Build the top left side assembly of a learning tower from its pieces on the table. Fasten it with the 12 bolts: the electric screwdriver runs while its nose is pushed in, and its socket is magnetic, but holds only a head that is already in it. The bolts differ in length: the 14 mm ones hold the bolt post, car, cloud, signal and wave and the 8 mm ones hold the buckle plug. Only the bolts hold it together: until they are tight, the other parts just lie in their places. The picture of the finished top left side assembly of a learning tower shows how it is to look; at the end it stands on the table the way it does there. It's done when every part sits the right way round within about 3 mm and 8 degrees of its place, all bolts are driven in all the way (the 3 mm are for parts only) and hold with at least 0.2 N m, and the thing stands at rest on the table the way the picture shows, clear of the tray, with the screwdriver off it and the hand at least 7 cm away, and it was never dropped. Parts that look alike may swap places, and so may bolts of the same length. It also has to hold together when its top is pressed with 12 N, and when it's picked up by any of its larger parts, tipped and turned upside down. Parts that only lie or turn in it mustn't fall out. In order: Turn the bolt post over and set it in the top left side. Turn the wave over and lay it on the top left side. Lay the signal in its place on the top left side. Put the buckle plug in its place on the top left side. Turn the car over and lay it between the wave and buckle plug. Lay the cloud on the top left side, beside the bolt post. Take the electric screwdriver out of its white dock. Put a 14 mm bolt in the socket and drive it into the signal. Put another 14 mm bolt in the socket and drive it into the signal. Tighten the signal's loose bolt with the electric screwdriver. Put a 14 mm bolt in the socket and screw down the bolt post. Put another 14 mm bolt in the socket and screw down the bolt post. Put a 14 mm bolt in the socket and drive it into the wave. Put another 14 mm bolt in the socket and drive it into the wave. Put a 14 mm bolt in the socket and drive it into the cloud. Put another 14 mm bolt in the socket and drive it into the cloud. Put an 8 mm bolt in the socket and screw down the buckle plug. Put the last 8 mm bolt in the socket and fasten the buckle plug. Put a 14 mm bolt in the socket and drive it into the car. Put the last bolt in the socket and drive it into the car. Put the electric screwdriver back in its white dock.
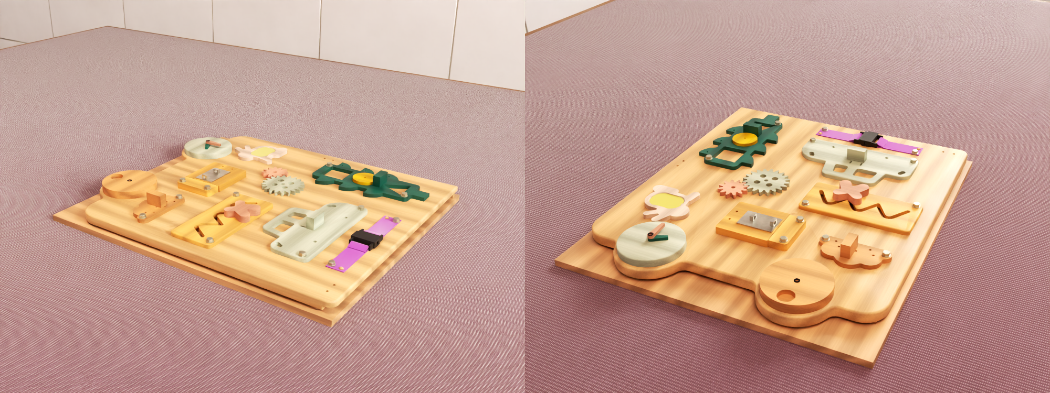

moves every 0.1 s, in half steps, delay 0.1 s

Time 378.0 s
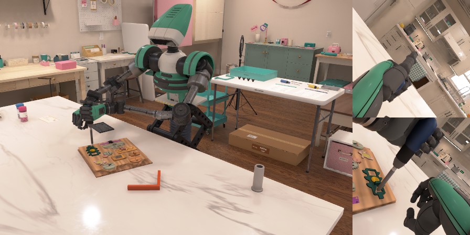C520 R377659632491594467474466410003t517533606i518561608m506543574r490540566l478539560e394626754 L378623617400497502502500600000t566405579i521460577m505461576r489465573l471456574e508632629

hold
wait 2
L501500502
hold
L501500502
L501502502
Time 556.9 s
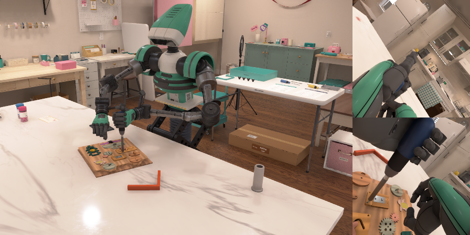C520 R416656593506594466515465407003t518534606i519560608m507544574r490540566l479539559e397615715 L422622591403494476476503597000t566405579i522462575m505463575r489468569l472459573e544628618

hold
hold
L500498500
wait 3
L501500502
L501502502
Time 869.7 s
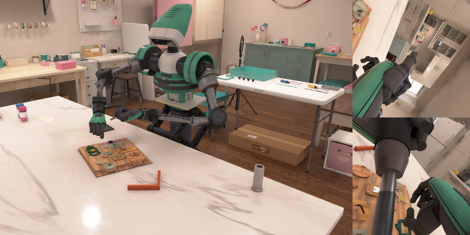C520 R411657598506594466515465407003t517534606i518560608m507544574r491540566l479539560e391606719 L431612601434426486545446571000t565405579i522464573m505464573r488471565l472462571e554639632

hold
hold
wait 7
R495500512500504500500
R486500527502508499500
R476498550503514496500
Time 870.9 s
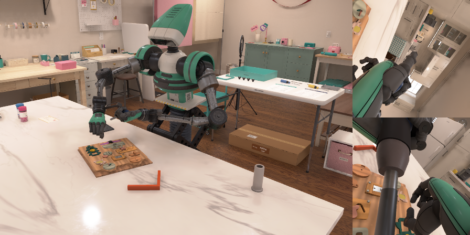C520 R410657600505594466513466407003t517534606i518560608m507544574r491540566l479539560e390606720 L431612601435426486545446571000t565405579i522464573m505464573r488471565l472462571e554640632

R464498571504520496500
R458500586507524496500
R457500593507526496500
R453502595507528496500
R452502593507528496500e491490585
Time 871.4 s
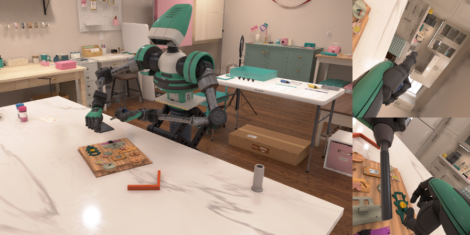C520 R399657621502595470492470405003t517534606i518560608m507544574r491540566l479539560e385608739 L431612601435426486545446571000t565405579i522464573m505464573r488471565l472462571e554640632

R452502593506526495500
R452502593506526495500
R453502595509526496500
R455502594509526496500
R452502593507528496500
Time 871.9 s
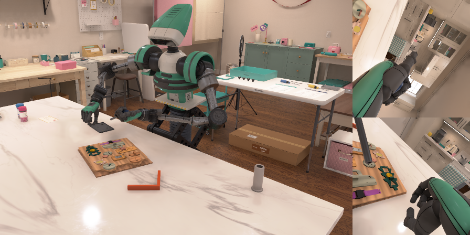C520 R385658646498597476468476408003t517534606i518560608m507544574r490540566l479539560e384605762 L431612601435426486545446571000t565405579i522464573m505464573r488471565l472462571e554640632

R452502593507528496500
R451500594507526496500
R452500593506526495500
R453500595508528494500
R453500595509528496500
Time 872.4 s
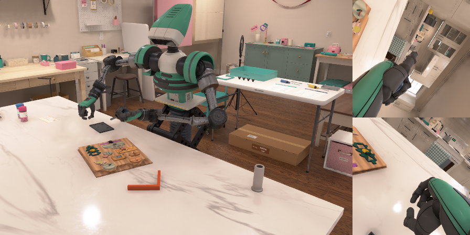C520 R372658671497598482444483419003t517534606i518560608m507544574r491540566l479539560e388596782 L431612601435426486545446571000t565405579i522464573m505464573r488471565l472462571e554640632

R452500593507526496500
R451500591507526496500
R452500593507526496500
R452500593507528496500
R452500593507528496500
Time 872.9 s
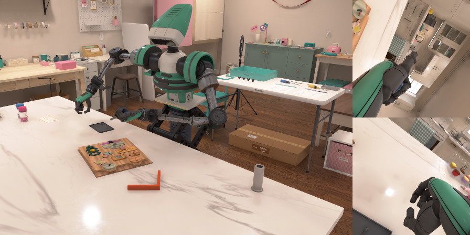C520 R357658699497599490423491437003t517534606i518560608m507544574r491540566l479539560e397582797 L431612601435426486545446571000t565405579i522464573m505464573r488471565l472462571e554640632

R452502593507526496500e530474530
R452502593506526495500 Le501498497
R451502591506528495500
R452500588507526496500
R459504583507524496500
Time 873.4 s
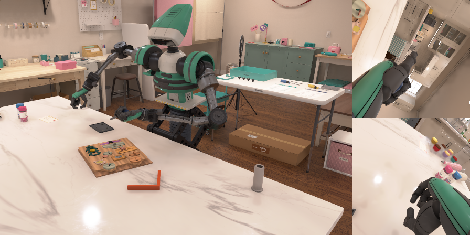C520 R345659721499600495410497456003t517534606i518560608m507544574r491540566l479539560e403576803 L431612601435425486545446571000t565405579i522464573m505464573r488471565l472462571e554639632

R466500566505520497500e514494511
R477498545504514498500
R489498523
R495498509503502501500
R501500502
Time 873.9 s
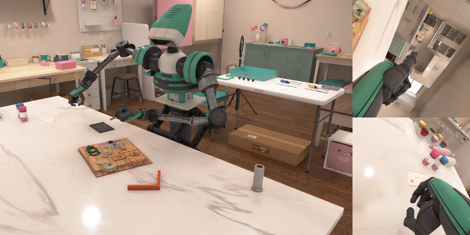C520 R338659734500600499405500467003t517534606i518560608m507544574r491540566l479539560e407574806 L431612601435426486545446571000t565405579i522464573m505464573r488471565l472462571e554640632

hold
hold
Li500499496m500499495r500498497
Li500495497m500494497r500493499l500499496
Li501490498m500489500r500486503l499495492
Li501489498m500491500r500486503l499494491
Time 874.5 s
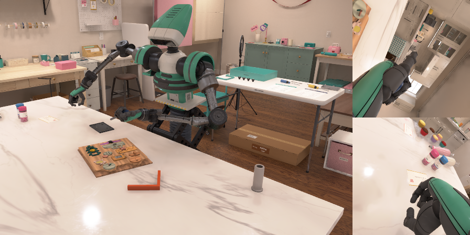C520 R338659734500600499405500468003t517534606i518560608m507544574r491540566l479539560e406574805 L431612601435426486545446571000t565405579i522462574m505462575r489469568l472461571e554640632

Li501491495m501492500r499487501l499495490
Li500498500m501498501r500498501l500499499
Li500499500m500499500r500498501l500500499
Lt499500500l500500499 B500502500
Lt497499500r500499499l500500499 B500509500
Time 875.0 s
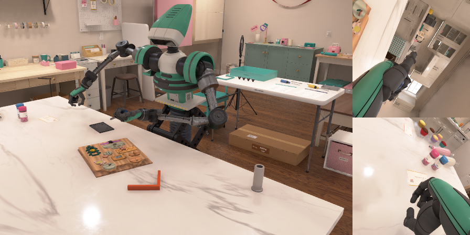C520 R338659734500600499405500468003t517534606i518560608m507544574r491540566l479539560e406574805 L431612601435426486545446571000t564404580i522454580m505455580r489462575l472455575e554640632

Lt495498499i500500498 B500520500
Lt495497499m500500498 B499531500
Lt495497499 B499541500
L507500496t496498499i500501497m500501497r500500497 B499550500
L504500498500500500500 B500555500
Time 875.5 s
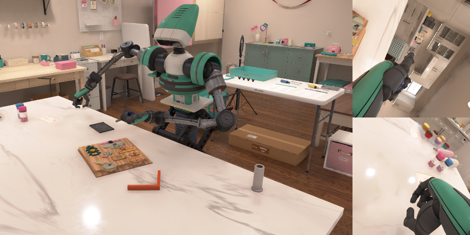C520 R350659724500600499405500468003t517534606i518560608m507544574r491540566l479539560e416574797 L442612591435426486545446571000t558401578i522454580m505455580r489463575l471455576e564640624

B500557500
Lt499500500i500501497m500500497r500500497 B499558500
B499556500
Lm500500497 B499551500
Li500500497r500500497 B499543500
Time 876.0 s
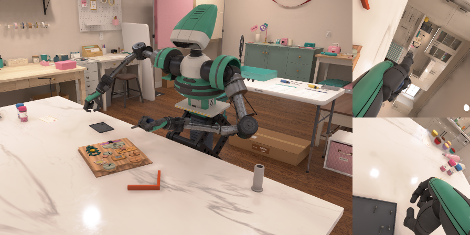C520 R373659704500600500405500468003t517534606i518560608m507544574r491540566l479539560e439574777 L466612570435425486545447571000t555400578i522456579m505456579r489464573l472455575e587640604

Lm500500497 B499534500
B500523500
Li500500497r500500497 B500511500
Lm500500497
hold
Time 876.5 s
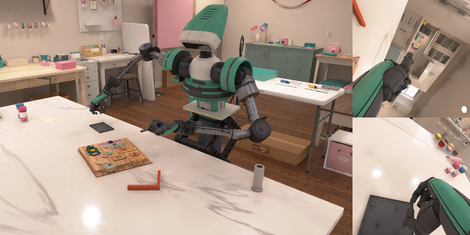C520 R383659695500600500405500468003t517534606i518560608m507544574r491540566l479539560e451574767 L476612561435425486545447571000t555400578i522456579m505457579r489465573l472455575e599640593

hold
Li500500497
hold
hold
hold
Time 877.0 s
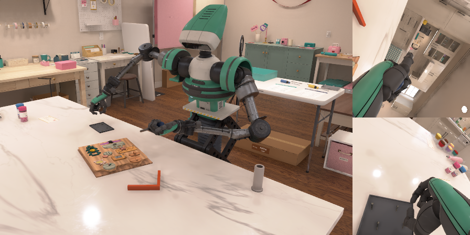C520 R383659695500600499405500468003t517534606i518560608m507544574r491540566l479539560e451574767 L475612562435426486545447571000t555400578i522456578m505457579r489465573l472455575e599640593

hold
hold
L502500499500500500500
hold
hold
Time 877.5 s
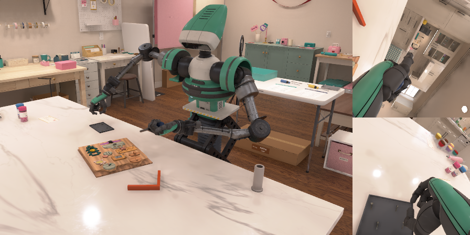C520 R382659696500600499405500468003t517534606i518560608m507544574r491540566l479539560e451574767 L475612562435426486545447572000t555400578i522457578m505457579r489465573l472455575e599640593

hold
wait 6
R500502500500506500500
R500506500500516500500
R500512500501530502500
R500516500501544502500
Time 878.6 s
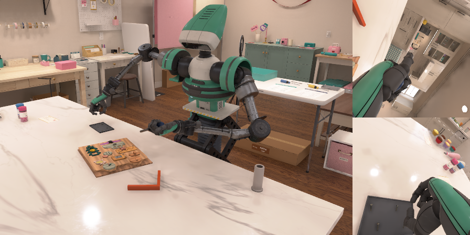C520 R382660696500600499403500476003t517534606i518560608m507544574r491540566l479539560e450574766 L475612562435426486545447572000t555400578i522457578m505457579r489465573l472455575e599640593

R501518502501552502500
R503522501502556504500
R502522499502558504500
R500522500502558504500
R500522500502558504500
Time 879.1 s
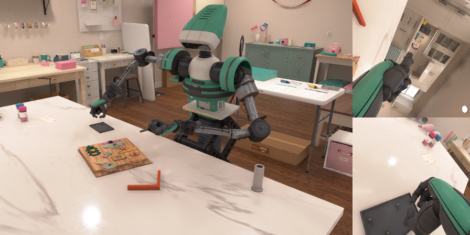C520 R382666696498600501403497525003t517534606i518560608m507544574r491540566l479539560e443581760 L475612562435426486545447572000t555400578i522457578m505457579r489465573l472455575e599640593

R502524499501560502500
R502522499503558501500
R502520499503552501500
R500516500501540502500
R500510500501528502500
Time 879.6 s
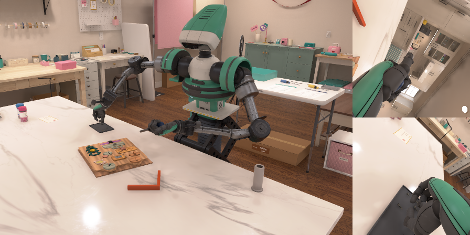C520 R382672696497600503429495570003t517534606i518560608m507544574r491540566l479539560e436592750 L475612562435426486545447572000t555400578i522457578m505457579r489465573l472455575e599640593

R500504500500514500500
hold
R501500502
hold
hold
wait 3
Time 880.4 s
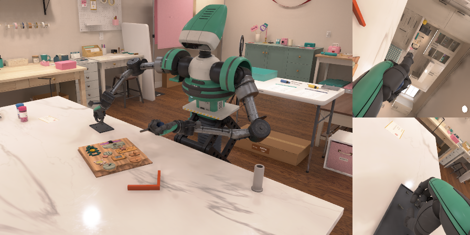C520 R382673696497600504435495576003t517534606i518560608m507544574r491540566l479539560e434594747 L475612562435426486545447572000t555400578i522457578m505457579r489465573l472455575e599640593

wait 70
R499504498
R497508499
R495516498500498500500
R492522497500496500500
R493524499
R496522500500498500500
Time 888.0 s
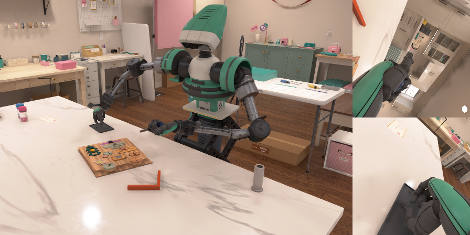C520 R381676695497600504434495575003t517534606i518560608m507544574r491540566l479539560e434596745 L475612562435426486545447572000t555400578i522457578m505457579r489465573l472455575e599640593

R498516501
R500512500
R500508500
R500506500
hold
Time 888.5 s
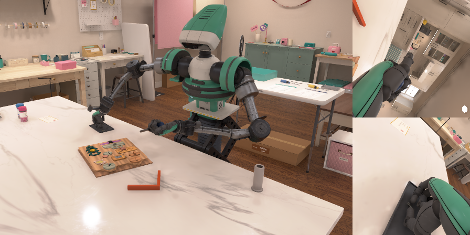C520 R380681695497600504434495575003t517534606i518560608m507544574r491540566l479539560e434598744 L475612562435426486545447572000t555400578i522457578m505457579r489465573l472455575e599640593

hold
Ri499501500 L498498501
Rt500500501
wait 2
R500504500
hold
R501506502t501499501
Rt500503501i500497500
Rt500504501i500495501
hold
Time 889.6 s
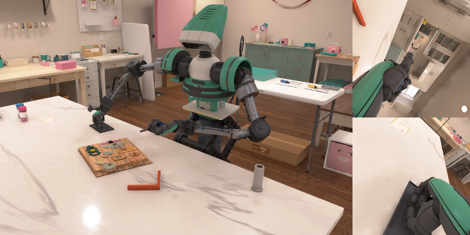C520 R381681695497600503434495575001t517536606i518559608m507544574r491540566l479539560e434598744 L475612562435425486545447572000t555400578i522457578m505457579r489465573l472455575e599640593

Ri500495500
Ri500495500
Rt500501500
Rt500503500i500497500
Rt501500500i500499500
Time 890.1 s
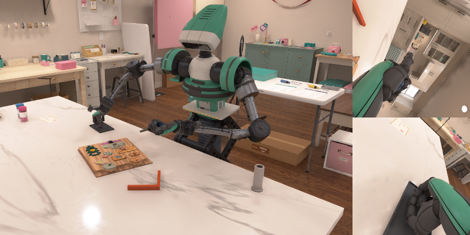C520 R380681695497600503434495575000t517539606i519553608m507544574r491540566l479539560e434598744 L475612562435425486545447572000t555400578i522457578m505457579r489465573l472455575e599640593

Rt501502499i501498499m500500497r500501498l500500498
Rr500500497l501500497
Ri500497499m500500497
Ri500497499m500500497r500500497l501500497
Rm500500497r500500497
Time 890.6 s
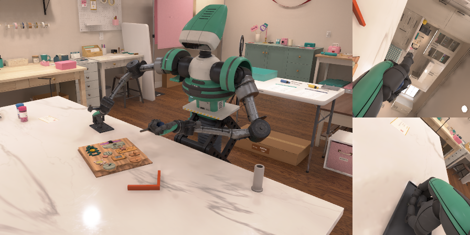C520 R380681695496600503434495575000t518539606i519552607m507544571r491540563l479539557e434598744 L475612562435425486545447572000t555400578i522457578m505457579r489465573l472455575e599640593

Rm500500497l500500498
R500504500m500500497r499501498l500501498
Rm500500497
R500502500
Rr500501499l500501499
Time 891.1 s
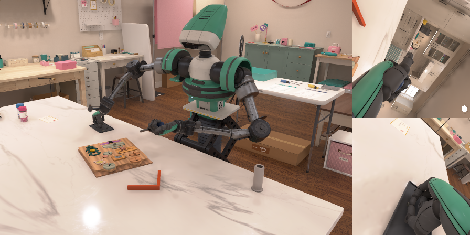C520 R380681695497600503434495575000t518539606i519552607m507544565r490541559l479540554e434598744 L475612562435425486545447572000t555400578i522457578m505457579r489465573l472455575e599640593

R500500500
R502496499r500501499
R500490500t500503499
R500482500
R501474502
R501472502i501497498
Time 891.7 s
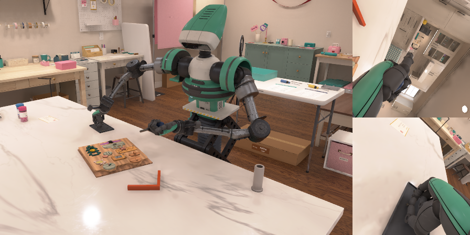C520 R380679695497600504434495575000t518539606i519552608m507544565r490542558l479541553e434597744 L475612562435426486545447572000t555400578i522457578m505457579r489465573l472455575e599640593

R500476500
R500484500
R500490500
hold
hold
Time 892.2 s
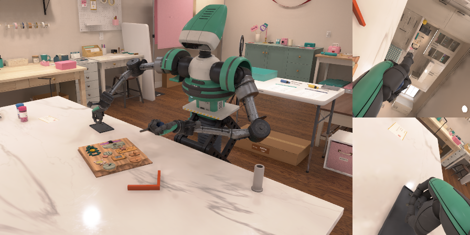C520 R380674695497600503434495575000t518539606i520552608m507544565r490542558l479541553e434595746 L475612562435426486545447572000t555400578i522457578m505457579r489465573l472455575e599640593

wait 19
Ri500497498
hold
hold
hold
hold
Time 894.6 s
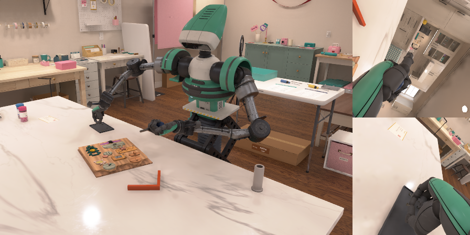C520 R380674695497600504434495575000t518539606i519552608m507544565r490542558l479541553e434595746 L475612562435426486545447572000t555400578i522457578m505457579r489465573l472455575e599640593

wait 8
R502498495500498500500
R506494486497494499500
R512488470494486496500
R519482453489478492500
R525476438488472490500
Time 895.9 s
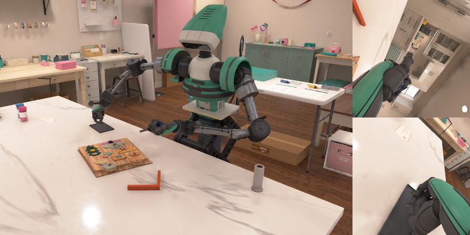C520 R382672690499600500428499570000t518539606i519552608m507544565r490542558l479541553e434595746 L475612562435426486545447572000t555400578i522457578m505457579r489465573l472455575e599640593

R527474433486470489500
R531474431484468490500
R535476431484468490500
R540476431484468490500
R541478430482468491500
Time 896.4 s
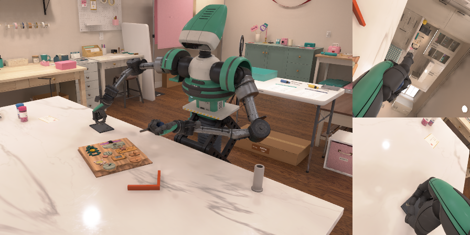C520 R391665672510599488412514545000t518539606i519552608m507544565r490542558l479541553e434594746 L475612562435425486545447572000t555400578i522457578m505457579r489465573l472455575e599640593

R541480430482468491500
R542480432480468492500
R543480434481468494500
R547482437479468495500 Lm500500497
R549486436479468495500
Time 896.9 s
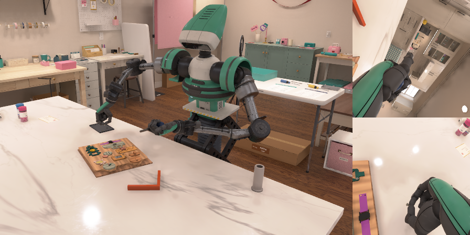C520 R404660653522595477404526514000t518539606i519552608m507544565r490542558l479541553e433594744 L475612562435425486545447572000t555400578i522457578m505457579r489465573l472455575e599640593

R549490438479470495500e496500493
R550490439479470497500
R552490443477470498500 Li500500497
R553496445475472499500
R552498447475472499500
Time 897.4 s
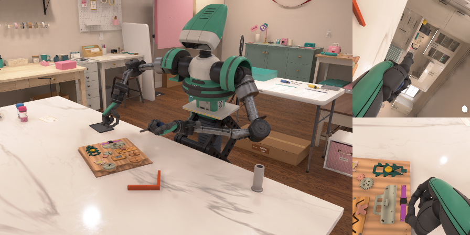C520 R420657634534587466407528478000t518539606i519552608m507544565r490542558l479541553e432596741 L475612562435426486545447572000t555400578i522457578m505457579r489465573l472455575e599639594

R550500448473472500500
R551502450471474501500
R550506453472476503500
R548508456471476505500
R544512458470478506500
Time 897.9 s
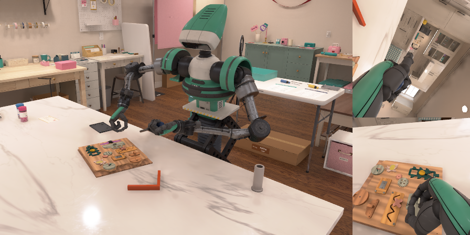C520 R433657622542579456414519452000t518539606i519552608m507544565r490542558l479541553e432600740 L475612562435426486545447572000t555400578i522457578m505457579r489465573l472455575e599639594

R542514463470480506500e501520493
R539514467470482506500
R534512470470484506500
R529512477474488506500
R520510486480492505500
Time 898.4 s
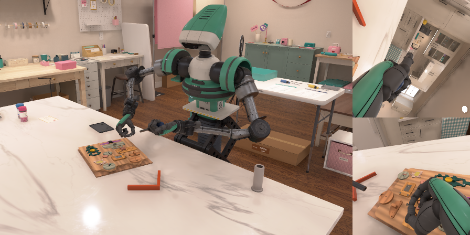C520 R444660612547567443424498435000t518539606i519552608m507544565r490542558l479541553e433607737 L475612562435426486545447572000t555400578i522457578m505457579r489465573l472455575e599640593

R513506494488496504500
R505502497
hold
hold
hold
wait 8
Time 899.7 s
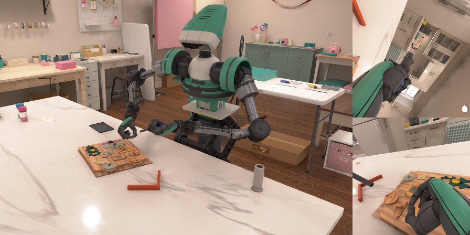C520 R446661610547564440426492433000t518539606i519552608m507544565r490542558l479541553e435611737 L475612562435426486545447572000t555400578i522457578m505457579r489465573l472455575e599640593

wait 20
Ri501496498
L498498505500500500500i500500498m500500498r500499499
L491502518495498498500i500500497m500500497r500499498
Rt500502499 L478506537487498495500
L464512558481496494500i500500495m500500495r500500495l500501498
L458516568479496493500
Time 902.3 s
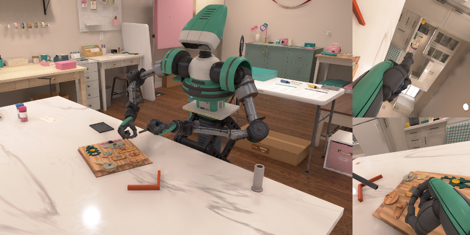C520 R446661610547564440426492433000t518539606i520552608m507544565r490542558l479541553e435611737 L473613566434426489544450575000t555400578i522457578m505458579r489465573l472455575e597641595

L460518560483498493500t501500500i500500495m500500495
L470516544489498496500t503501501i500500495m500500495r500500496l500501498
L483512524t506502501r500500496
L492506511t507503501i500500495m500500495r500500495
Li500500495l500500498
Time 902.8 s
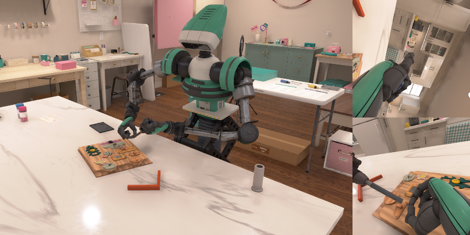C520 R446661610547564440426492433000t518539606i520551608m507544565r490542558l479541553e435611737 L463618580431428497539459582000t560402579i522458577m505459577r489467571l472457574e587647600

R500498500
Li500500495m500500495l500500498
hold
Lr500499495
Li500500495l500500498
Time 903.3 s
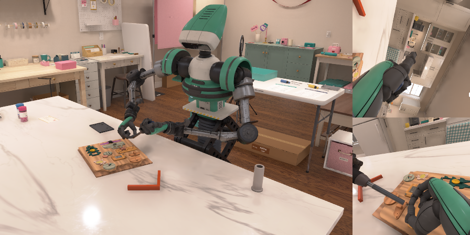C520 R446661610547564440426492433000t518539606i520551608m507544565r490542558l479541553e435611737 L463618580431428497540458582000t564404579i521459576m505460577r489467570l472458574e587647600

Lm500500495
Lr500499495
Ll500500498
Lm500500495
Lr500499495
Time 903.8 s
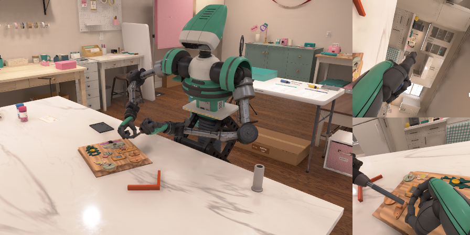C520 R446661610547564440426492433000t518539606i520551608m507544565r490542558l479541553e435611737 L463618580431428497540458582000t564404579i521460576m505460576r489468569l472458573e587647600

Li500500495m500500494l500500498
hold
Lr500499495
Ll500500498
Li500500495
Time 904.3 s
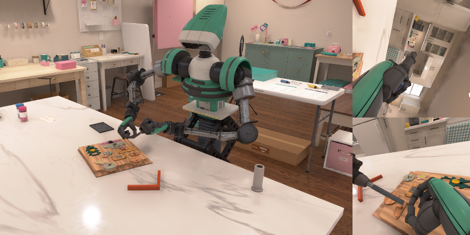C520 R446661610547564440426492433000t518539606i520551608m507544565r490542558l479541553e435611737 L463618580431428497540458582000t564404579i521460575m505461575r489468569l472459573e587647600

Rt501502499 Lr500499495
Ll500500498
Li501500494
hold
Lr500499495l500500498
